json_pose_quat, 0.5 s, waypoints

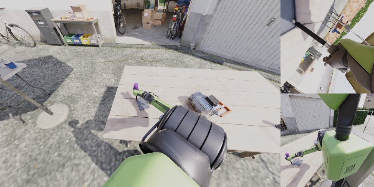R 542 -492 134, 76 -64 -8, 63 77 -13, 0, tips 26 64 118, 17 53 121, 6 38 71, -9 34 64. Base. Head -48 50. Camera 102 -58 772, 43 -48 -77, -74 -67 0
{"arm": {"position": [0.542, -0.492, 0.134], "rotation": [0.621, 0.205, 0.705, -0.274], "gripper": 0.000, "thumb": [0.026, 0.064, 0.118], "index": [0.017, 0.053, 0.121], "middle": [0.006, 0.038, 0.071], "ring": [-0.009, 0.034, 0.064]}, "base": [0.000, 0.000, 0.000], "head": [-0.838, 0.871]}

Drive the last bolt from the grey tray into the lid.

{"arm": {"position": [0.552, -0.497, 0.134], "rotation": [0.614, 0.219, 0.704, -0.283], "thumb": [0.012, 0.084, 0.104], "index": [0.021, 0.033, 0.111], "middle": [0.006, 0.038, 0.068], "ring": [-0.009, 0.037, 0.060]}, "head": [-0.836, 0.872]}
